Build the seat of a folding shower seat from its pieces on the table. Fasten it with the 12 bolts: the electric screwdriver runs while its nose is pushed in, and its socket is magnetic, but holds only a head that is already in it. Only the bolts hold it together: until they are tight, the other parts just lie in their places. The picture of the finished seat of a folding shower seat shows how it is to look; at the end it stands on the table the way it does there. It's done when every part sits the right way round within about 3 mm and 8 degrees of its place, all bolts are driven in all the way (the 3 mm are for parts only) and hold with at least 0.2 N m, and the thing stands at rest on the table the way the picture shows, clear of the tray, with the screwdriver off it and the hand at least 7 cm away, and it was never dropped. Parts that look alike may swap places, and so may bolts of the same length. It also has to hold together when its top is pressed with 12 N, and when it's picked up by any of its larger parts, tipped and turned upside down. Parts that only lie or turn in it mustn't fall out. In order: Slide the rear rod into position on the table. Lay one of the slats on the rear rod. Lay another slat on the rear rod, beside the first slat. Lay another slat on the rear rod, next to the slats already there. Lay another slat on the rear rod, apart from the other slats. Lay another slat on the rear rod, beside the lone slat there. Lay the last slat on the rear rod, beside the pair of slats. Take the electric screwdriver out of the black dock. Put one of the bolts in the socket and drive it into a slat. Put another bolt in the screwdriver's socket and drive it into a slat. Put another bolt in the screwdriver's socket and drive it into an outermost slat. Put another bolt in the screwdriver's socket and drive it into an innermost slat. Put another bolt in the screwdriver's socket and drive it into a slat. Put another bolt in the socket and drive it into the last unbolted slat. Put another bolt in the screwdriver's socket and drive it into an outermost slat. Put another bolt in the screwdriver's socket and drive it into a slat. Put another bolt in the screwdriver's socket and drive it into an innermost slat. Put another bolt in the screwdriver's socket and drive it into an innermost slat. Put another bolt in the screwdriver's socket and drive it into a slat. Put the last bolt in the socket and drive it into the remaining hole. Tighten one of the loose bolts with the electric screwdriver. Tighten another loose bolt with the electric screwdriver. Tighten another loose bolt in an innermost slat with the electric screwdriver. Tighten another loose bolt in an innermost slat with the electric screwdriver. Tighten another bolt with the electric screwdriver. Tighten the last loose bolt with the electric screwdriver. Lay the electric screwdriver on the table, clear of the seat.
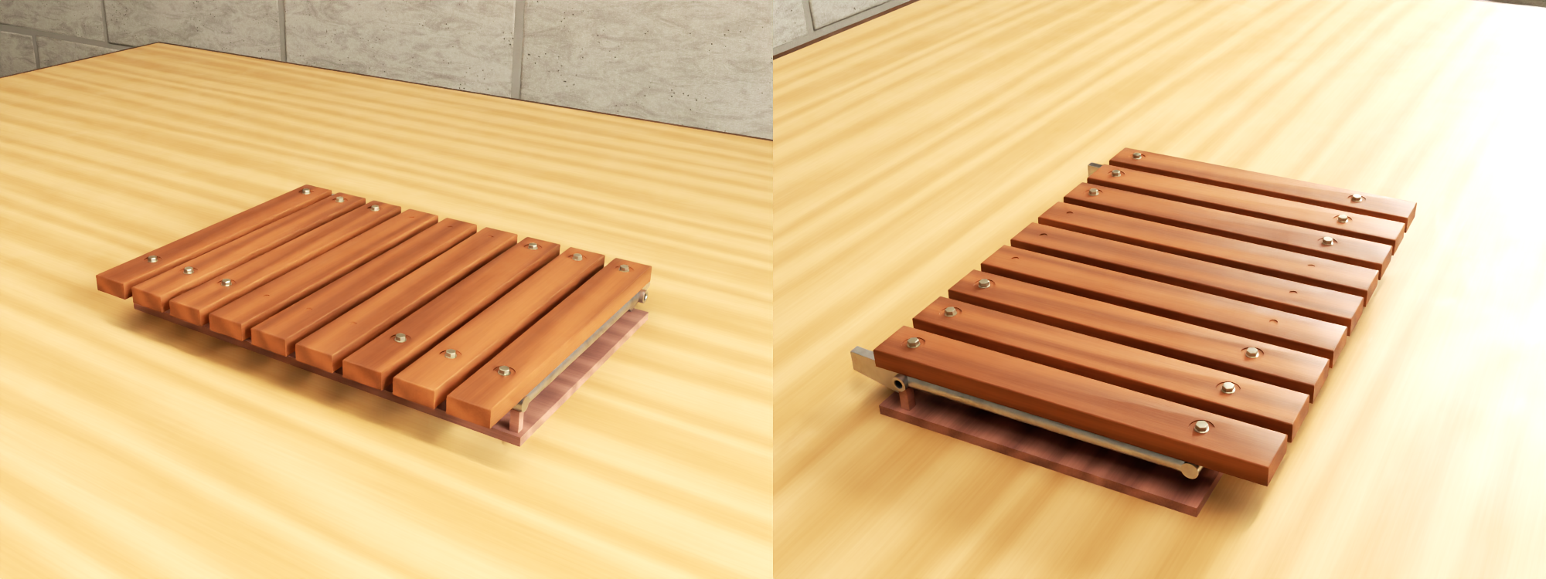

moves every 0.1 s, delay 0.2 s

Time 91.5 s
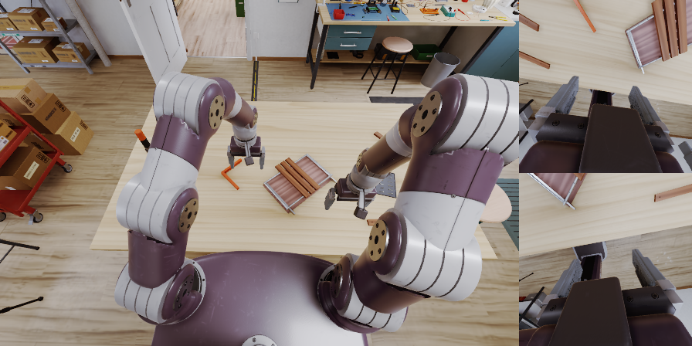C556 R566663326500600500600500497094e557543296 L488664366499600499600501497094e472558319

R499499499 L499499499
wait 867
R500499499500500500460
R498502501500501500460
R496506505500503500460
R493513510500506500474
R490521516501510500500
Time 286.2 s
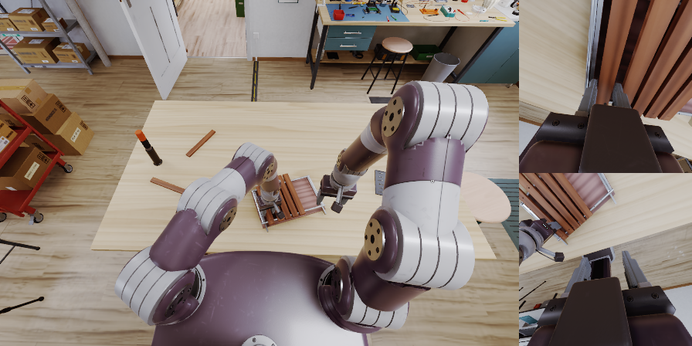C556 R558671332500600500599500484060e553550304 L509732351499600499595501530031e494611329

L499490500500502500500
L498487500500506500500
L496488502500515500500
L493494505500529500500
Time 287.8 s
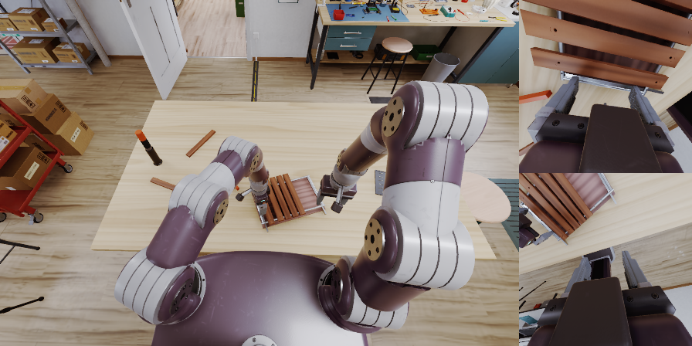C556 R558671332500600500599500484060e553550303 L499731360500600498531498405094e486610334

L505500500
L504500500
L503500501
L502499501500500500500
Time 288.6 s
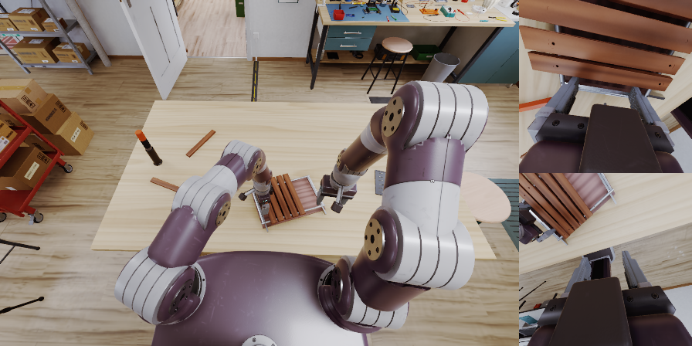C556 R558671332500600500599500484060e553550304 L501732361499600499529499404094e487613333

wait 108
L499499499
L498498498
L497494498
L497489498
L495483497500499500500
L493478495500497500495
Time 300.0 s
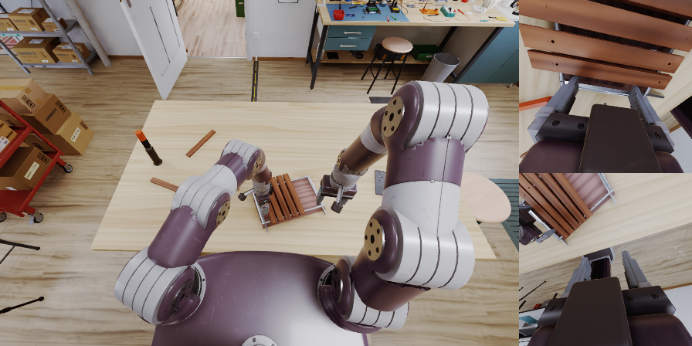C556 R558671332500600500599500484060e553550303 L501731361499600499529499404094e487610333

L488473493500494500500
L482470491500491500500
L476470489499487500495
L472471485499482500500
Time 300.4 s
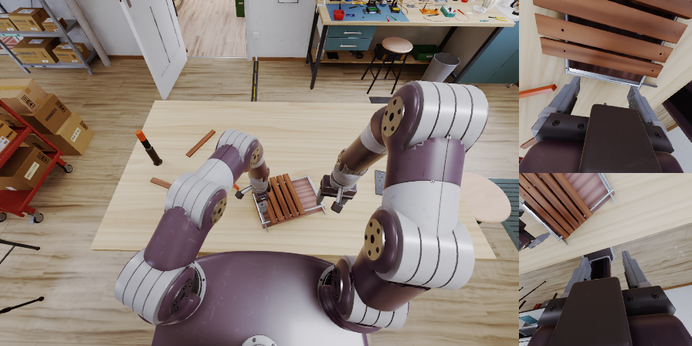C556 R558671332500600500599500484060e553550303 L497720359500600500536500407089e484597332

L469471484499480501495
L467470484499479501500
L467470484499478500495
L467470484500477500500
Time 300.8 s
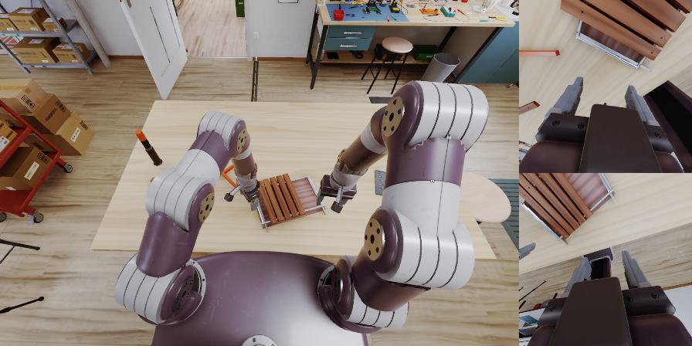C556 R558671332500600500599500484060e553550304 L484707353500600499559499420079e475582330

L466470484499477501495
L466470484499477501500
L467470484499476501495
L468469485499475500500
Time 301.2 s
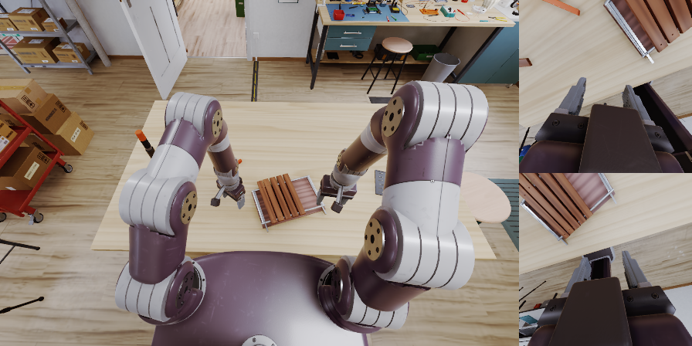C556 R558671332500600500599500484060e554550304 L470694346500600499584499445069e464568325

L468469485499475500496
L469469484499475501500
L472472485499477501500
L476477488500480501500
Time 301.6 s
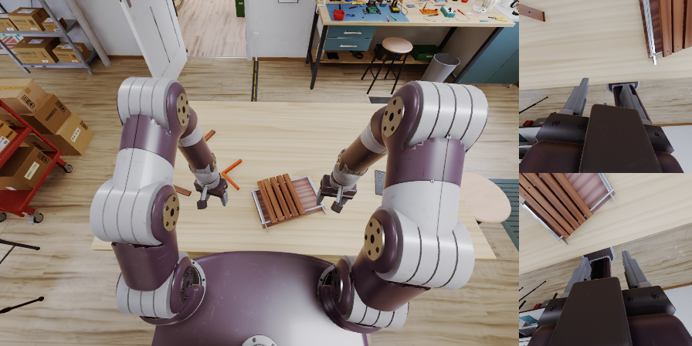C556 R558671332500600500599500484060e554550304 L456680340501600499598499480060e454556316

L482484491500485501500
L489490494499490500500
L494495496499495500500
hold
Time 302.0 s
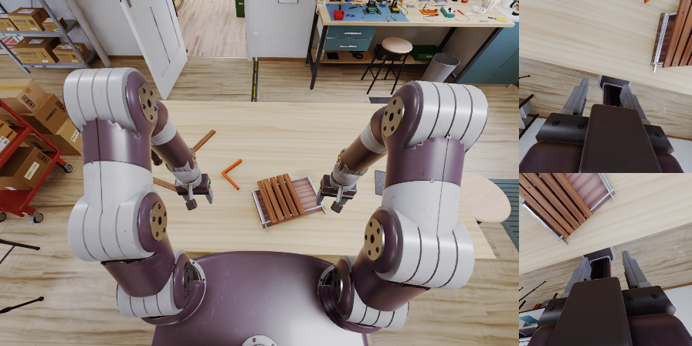C556 R558671333500600500599500484060e554550304 L447672335500600499600500507060e449550309

hold
hold
hold
hold
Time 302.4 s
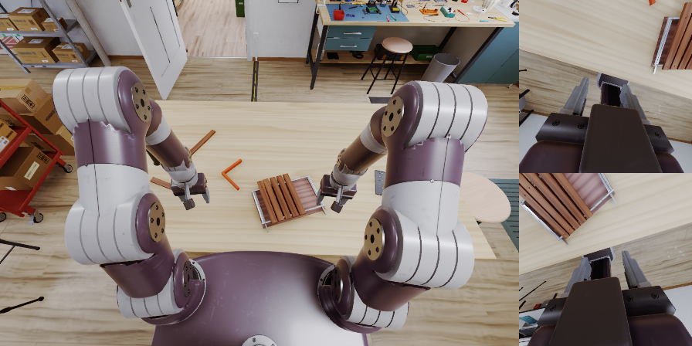C556 R558671333500600500599500484060e554550304 L446671335500600499600500509060e448549308

hold
B502504500
B508514500
B516527500
B522537500
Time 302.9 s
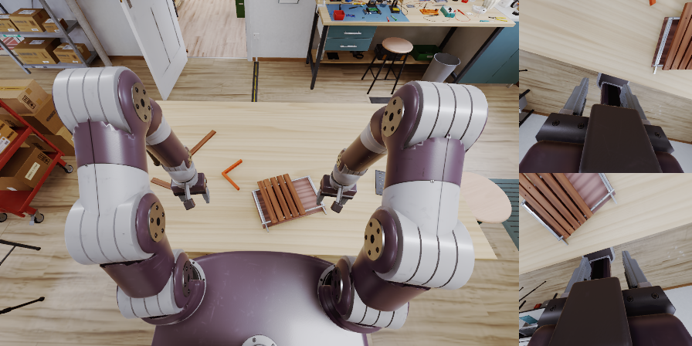C556 R557671333499600500599501484060e551550305 L445670335500600499600500509060e446549310

B524542500
B523540500
B519533500
B512520500
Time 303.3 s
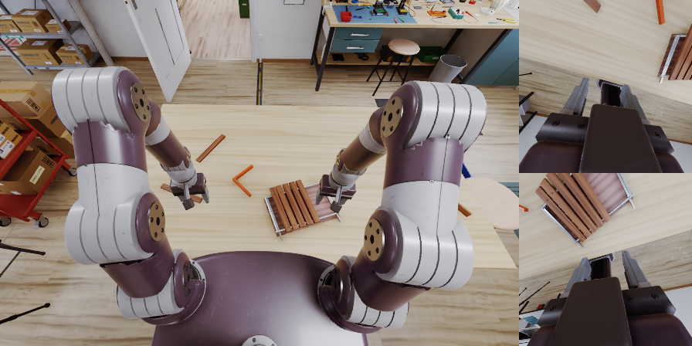C556 R559671332500600500599500484060e555550303 L447672334501600498600499509060e450549308

hold
hold
hold
hold
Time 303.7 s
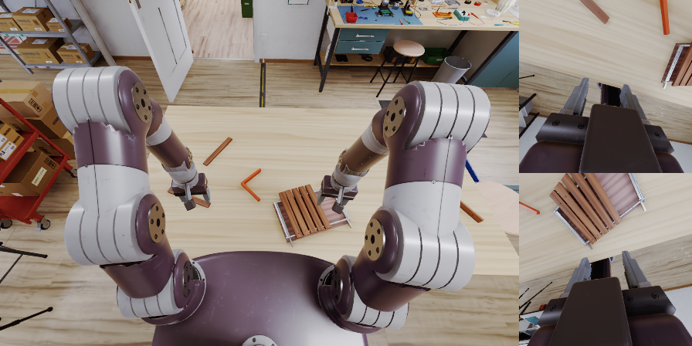C556 R559671332500600500599500484060e555550303 L447671334500600499600500509060e449549308

hold
hold
hold
hold
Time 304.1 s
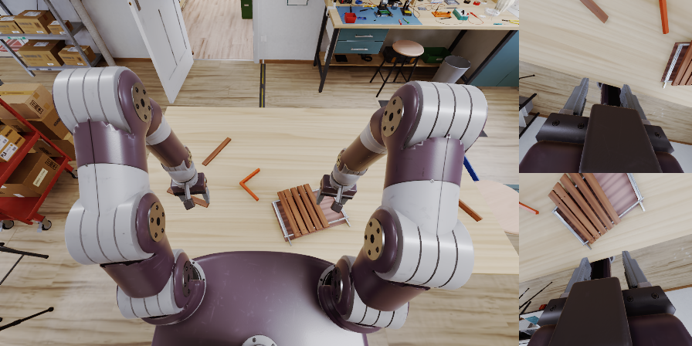C556 R558671333500600500599500484060e554550304 L447671335500600498600500509060e449549308

hold
hold
hold
hold
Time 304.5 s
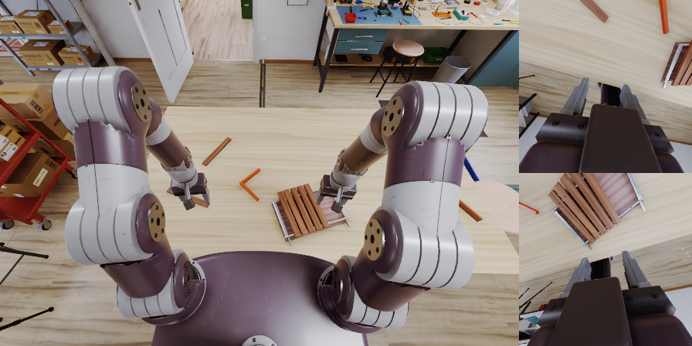C556 R558671333500600500599500484060e553550304 L446671335500600499600500509060e448549309

hold
hold
hold
L499501501500498500500
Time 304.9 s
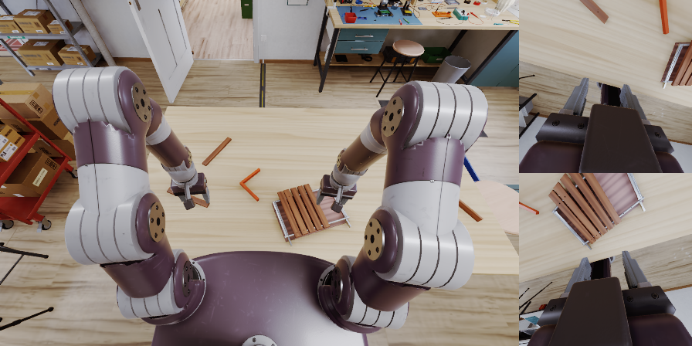C556 R558671333500600500599500484060e554550304 L446671335500600499600500509060e448549308

L496505504500495500495
L493511509500491500500
L489517514500487500495
L486522519500483500500
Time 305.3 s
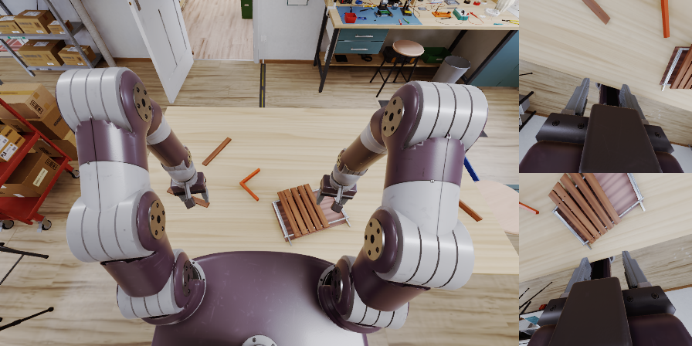C556 R558671333500600500599500484060e554550304 L445674337500600498598500517055e447552312

L483526523501479500494
L482528525501477501500
L481529526501476501500
L481530526501476500500
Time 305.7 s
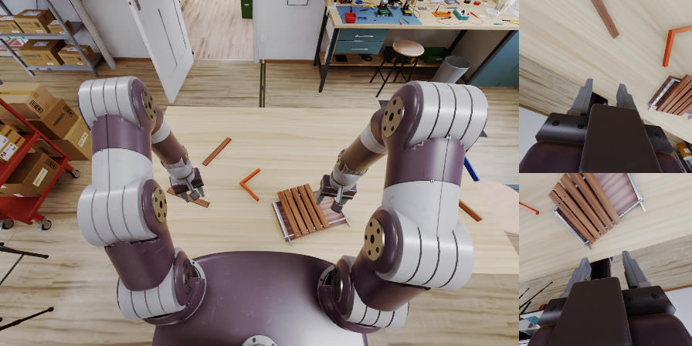C556 R558671333500600500599500484060e554550304 L439684346501600498591500542046e443560319

L481531526501477500500
L480531525501478501500
L480530525501478501500
L482530524501479501500
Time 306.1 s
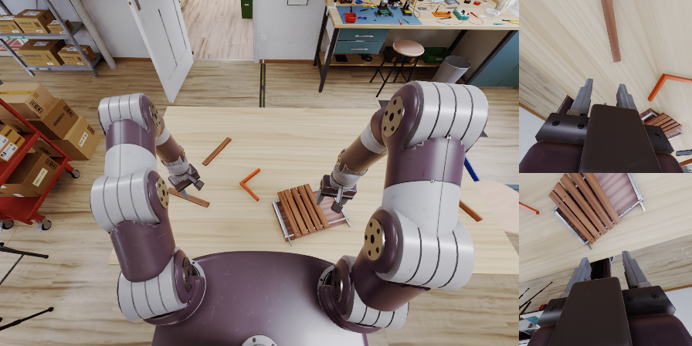C556 R558671332500600500599500484060e554550304 L430698358501600498570501572046e437575329

L484531521501481500500
L488532517501485500500
L492532512501490501500
L496528507502494501500
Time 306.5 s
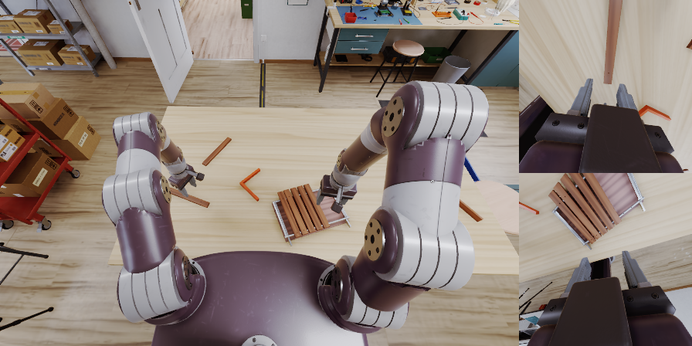C556 R558671332500600500599500484060e554550303 L423712368501600497545502589046e432592335

L499523503
L500516500
L500510499
L500505499
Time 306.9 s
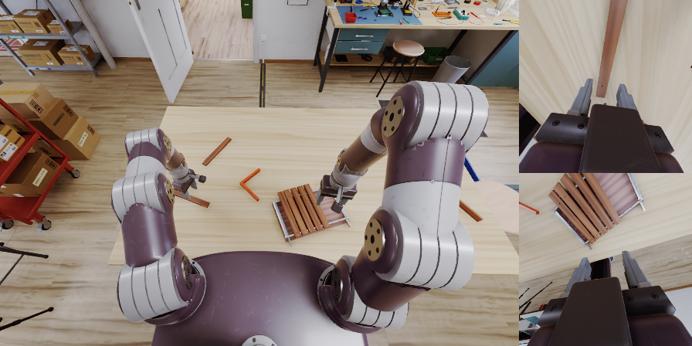C556 R558671332500600500599500484060e554550303 L421725371501600498538501593046e430607337

L500501499500500500500
hold
hold
hold
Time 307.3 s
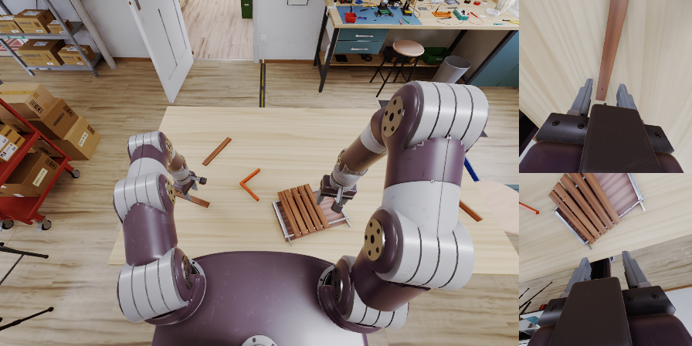C556 R558671332500600500599500484060e554550303 L421727371500600498538501593046e430609338

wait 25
L500498500
L497495501
L494490502
L490486502
L486484503
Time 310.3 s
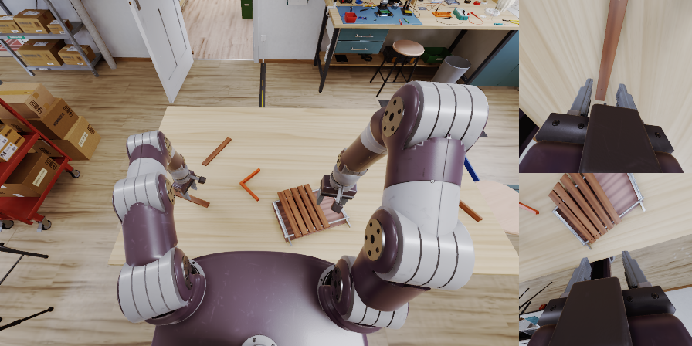C556 R558671332500600500599500484060e554550303 L420725371500600498538501592046e430608337

L484486504500499500500
L485491504
L488500503
L492508502
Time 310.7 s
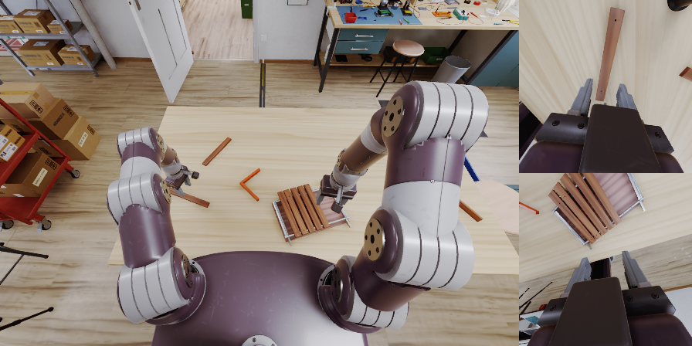C556 R558671332500600500599500484060e554550304 L414719373501600499537501593046e427605336

L497514500
L500515500
L501511500
L501507500
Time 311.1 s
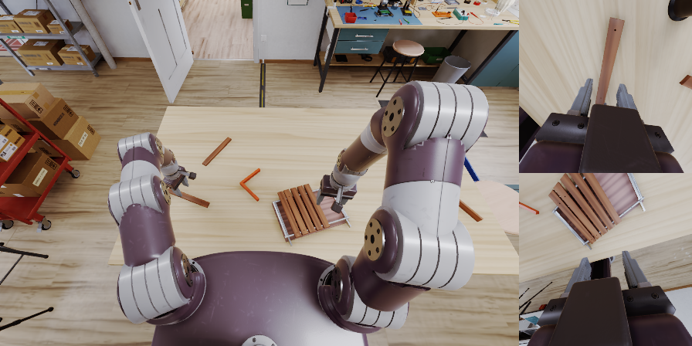C556 R558671332500600500599500484060e554550303 L411725374501600498537501593046e425611336

hold
hold
hold
hold
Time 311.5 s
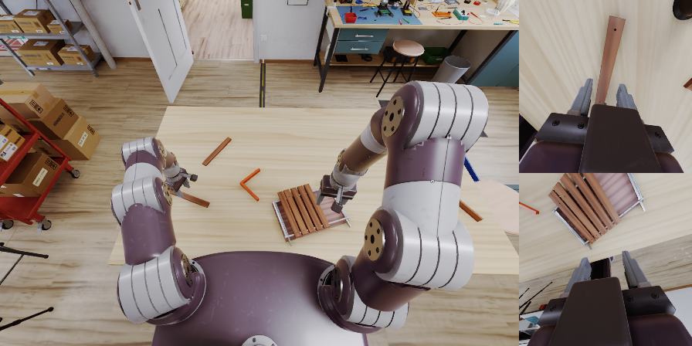C556 R558671332500600500599500484060e554550303 L411727374501600499537501593046e425613336

L500499499
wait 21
L501497499
L504493497
L507488496
L512483494
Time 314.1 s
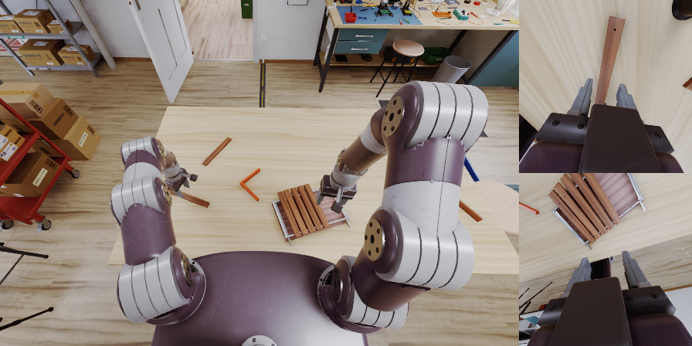C556 R558671332500600500599500484060e554550303 L411726374501600499537501593046e425613336

L515482492
L513488493
L510498495
L506509497
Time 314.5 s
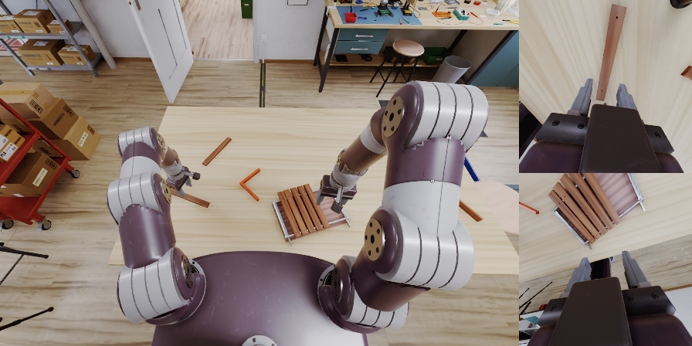C556 R558671332500600500599500484060e554550304 L417720372500600499537501593046e428603337

L503516498
L501514499
L500509499
L500504499
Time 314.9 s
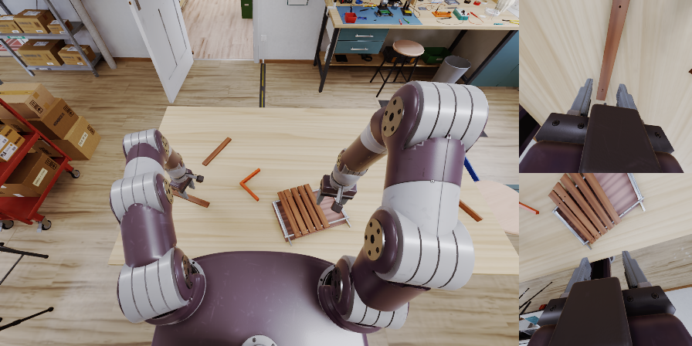C556 R558671332500600500599500484060e554550303 L419725371501600498537501593046e429608337

hold
hold
hold
hold
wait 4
